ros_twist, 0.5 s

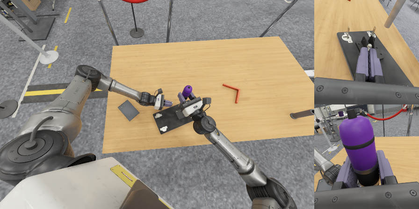R 482 54 1048, 51 86 2, 86 -51 0, 36. L 473 105 856, 43 -88 -19, -88 -46 12, 2. Base. Head 34 68. Camera 206 31 1517, 30 20 -93, 56 -83 0

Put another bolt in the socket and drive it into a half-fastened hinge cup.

right_twist: {linear: {x: 0.000, y: 0.000, z: 0.000}, angular: {x: 0.00, y: 0.00, z: 0.00}}
right_gripper: {position: 0.000}
left_twist: {linear: {x: 0.003, y: -0.074, z: -0.005}, angular: {x: 0.14, y: -0.17, z: -0.20}}
left_gripper: {position: 0.000}
cmd_vel: {linear: {x: 0.000, y: 0.000}, angular: {z: 0.000}}
head: {pan: 0.00, tilt: 0.00}
